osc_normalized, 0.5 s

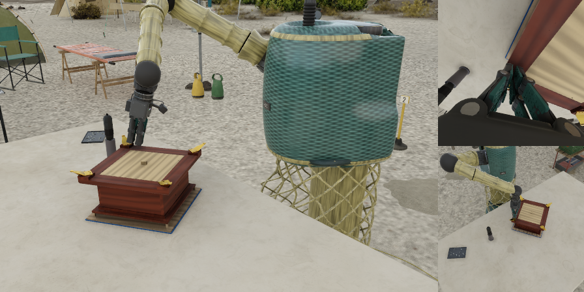R 684 -5 172, 24 -9 -97, 40 92 1, 6. Base. Camera 788 1321 661, -27 -89 -37, -96 30 -1

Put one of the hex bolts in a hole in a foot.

[-0.003, 0.002, -0.015, -0.046, -0.122, 0.000, 1.00, 0.000, 0.000, 0.000]
